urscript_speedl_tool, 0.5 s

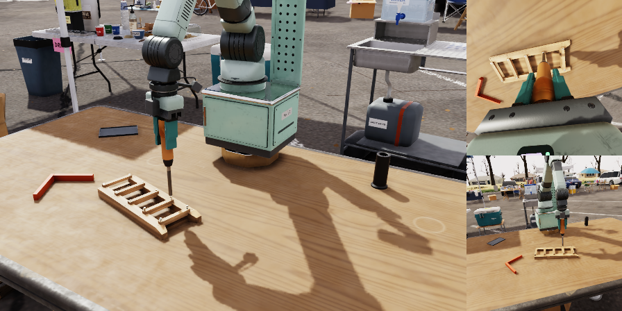R -171 416 1037, -3 100 -3, 69 -1 -73, 34. Camera 616, 0 40 92, 100 0 0

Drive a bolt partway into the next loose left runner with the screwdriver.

speedl(in_tool([0.003, 0.000, 0.008, 0.00, 0.00, 0.00]), a=5)
rq_move(255)
